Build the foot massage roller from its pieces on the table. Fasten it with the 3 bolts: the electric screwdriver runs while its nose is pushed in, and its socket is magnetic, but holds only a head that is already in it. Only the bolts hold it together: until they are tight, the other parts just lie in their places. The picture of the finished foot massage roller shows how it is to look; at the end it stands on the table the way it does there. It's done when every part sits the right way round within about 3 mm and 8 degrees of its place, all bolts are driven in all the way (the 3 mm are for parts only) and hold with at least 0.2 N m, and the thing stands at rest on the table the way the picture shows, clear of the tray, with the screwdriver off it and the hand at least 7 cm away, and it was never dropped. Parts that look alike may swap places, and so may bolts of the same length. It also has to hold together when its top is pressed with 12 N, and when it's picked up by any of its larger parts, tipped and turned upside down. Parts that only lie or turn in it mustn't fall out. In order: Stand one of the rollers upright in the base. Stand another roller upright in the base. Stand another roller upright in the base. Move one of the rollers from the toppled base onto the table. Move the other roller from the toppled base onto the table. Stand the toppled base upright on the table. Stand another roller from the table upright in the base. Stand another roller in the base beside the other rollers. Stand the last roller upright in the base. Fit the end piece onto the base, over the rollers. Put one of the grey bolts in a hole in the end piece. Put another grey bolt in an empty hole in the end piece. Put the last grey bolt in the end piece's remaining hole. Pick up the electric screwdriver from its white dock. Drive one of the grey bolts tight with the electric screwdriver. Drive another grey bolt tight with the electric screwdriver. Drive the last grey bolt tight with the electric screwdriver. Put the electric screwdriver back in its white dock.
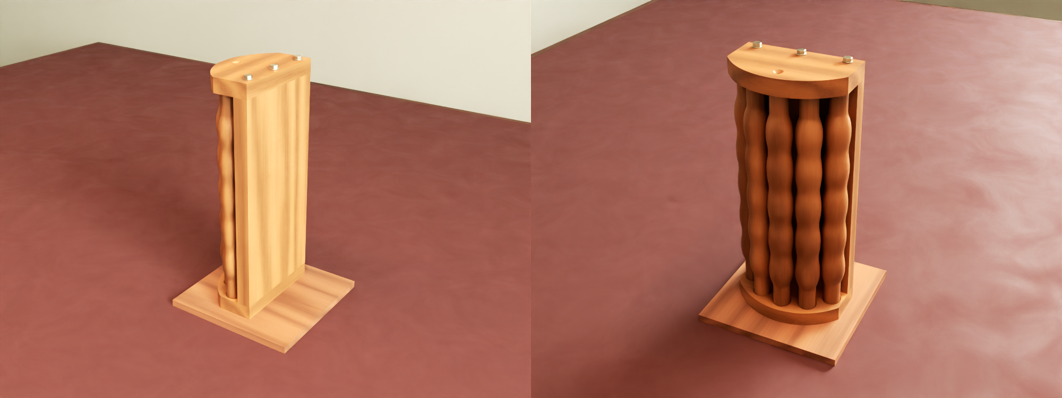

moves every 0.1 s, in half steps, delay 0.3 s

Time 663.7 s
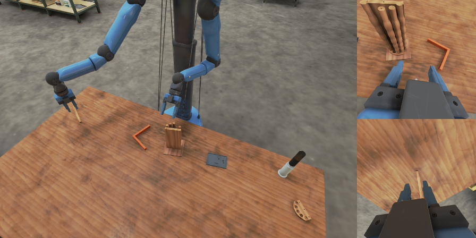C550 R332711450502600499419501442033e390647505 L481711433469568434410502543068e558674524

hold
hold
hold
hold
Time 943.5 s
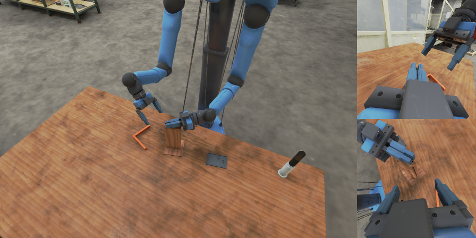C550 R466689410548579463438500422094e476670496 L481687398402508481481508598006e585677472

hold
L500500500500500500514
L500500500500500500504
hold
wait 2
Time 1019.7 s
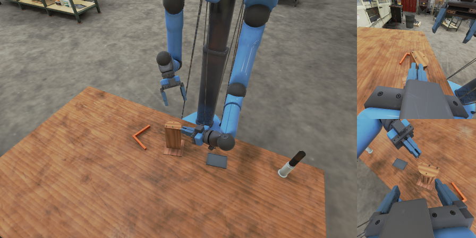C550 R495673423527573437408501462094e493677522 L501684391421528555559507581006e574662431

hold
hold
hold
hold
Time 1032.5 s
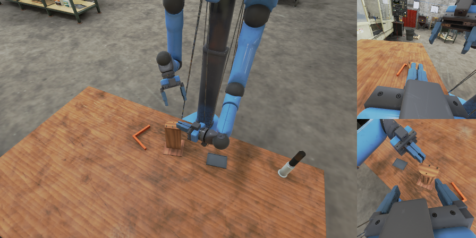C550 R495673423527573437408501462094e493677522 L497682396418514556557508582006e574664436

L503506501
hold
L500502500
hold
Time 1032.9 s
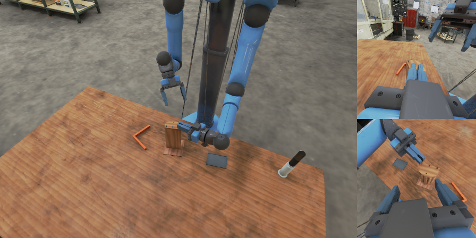C550 R495673423527573437408501462094e493677522 L498684396418514556557508582006e574664436

hold
hold
hold
hold
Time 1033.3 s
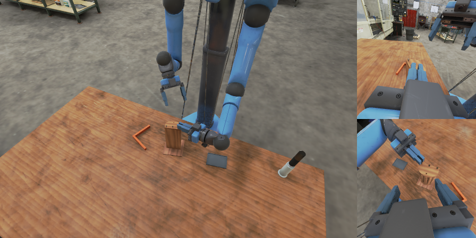C550 R495673423527573437408501462094e493677522 L498684396418514556557508582006e574664436

hold
L500500500
L500502500
L500504500
L500506500
L500508500
L500508500
L501506502
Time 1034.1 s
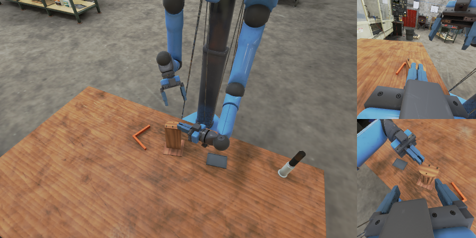C550 R495673423527573437408501462094e493677522 L498685396418514556557508582006e574664435

hold
L500502500
hold
hold
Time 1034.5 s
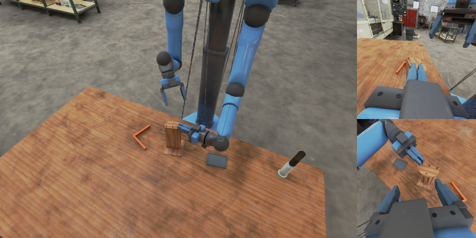C550 R495673423527573437408501462094e493677522 L498687396418514556557508582006e574664435

hold
hold
L500500500500498500506
hold
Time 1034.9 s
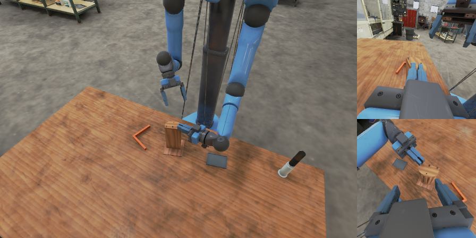C550 R495673423527573437408501462094e493677522 L498687396418514556557508582006e574664435

L500500500500500500514
L500500500500500500504
L500500500500500500495
hold
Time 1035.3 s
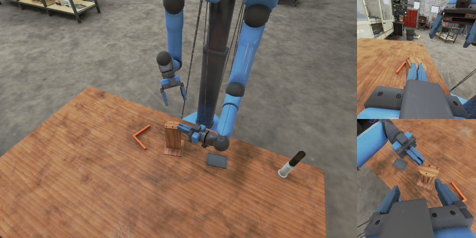C550 R495673423527573437408501462094e493677522 L498687396418514555556508582010e574664435

hold
hold
L500498500
L503490498
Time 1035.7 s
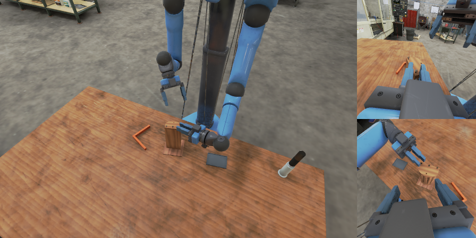C550 R495673423527573437408501462094e493677522 L498687396418514555557508582012e574664435

L510480496
L511476495
L510476496
L506484498
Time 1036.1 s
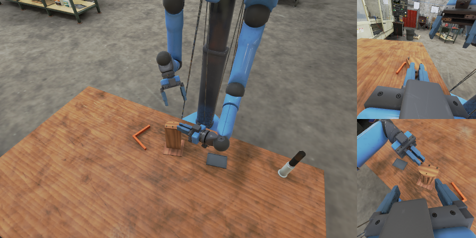C550 R495673423527573437408501462094e493677522 L498685396418514555557508582012e574664436

hold
hold
hold
hold
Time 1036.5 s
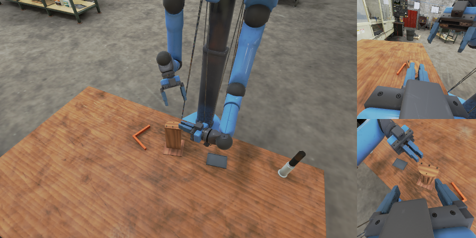C550 R495673423527573437408501462094e493677522 L500681395418514555556508582012e575665436

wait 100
L501500502500500500504
L503500498499498498500
L508502495498494497500
L521504489498486497500
L536510482497476495500
L550514475496466490500
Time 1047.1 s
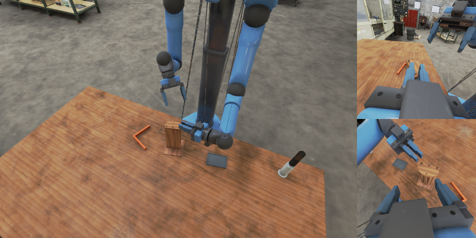C550 R495673423527573437408501462094e493677522 L501682394417515553555508583016e576665437

L563514469497456488504
L575516464497448488500
L585520462498444485503
L590522462500440486500
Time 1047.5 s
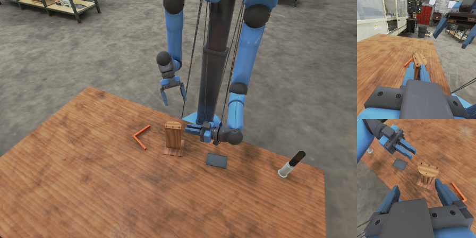C550 R495673423527573437408501462094e493677522 L510684390409521535537507593020e581669444

L589520460501438487504
L589522460503438486500
L590526462504438488503
L592528465505438490500
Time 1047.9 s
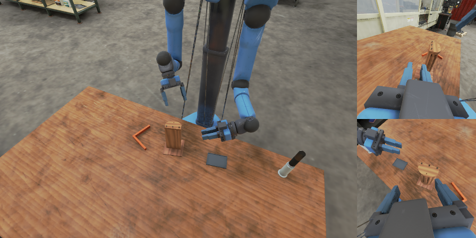C550 R495673423527573437408501462094e493677522 L529688381405531492494507600027e589675461

L593528467508438490503
L596528468509438492500
L599530470509438492503
L602530473507436493500
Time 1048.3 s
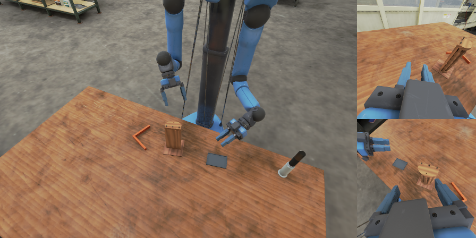C550 R495673423527573437408501462094e493677522 L550693373422539452450507586033e591677478

L603528475508436495503
L604528477508436497500
L606528477506436498503
L609528481506436498500
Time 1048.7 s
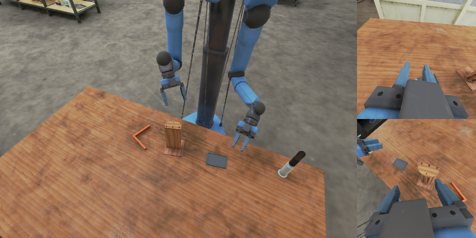C550 R495673423527573437408501462094e493677522 L573698367454546424416506554039e590677489

L611528484506436501503
L613528487501436502500
L614526494498438501503
L609522497496442500500
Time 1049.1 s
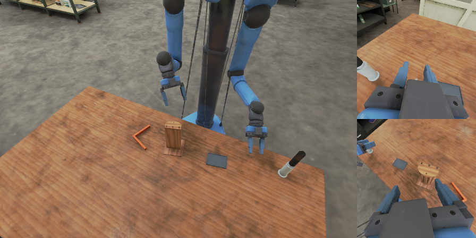C550 R495673423527573437408501462094e493677522 L596703363494548413401505510045e589676492

L599518499493446497500
L584512501492454495500
L568506502493464497500
L550504504496474498500
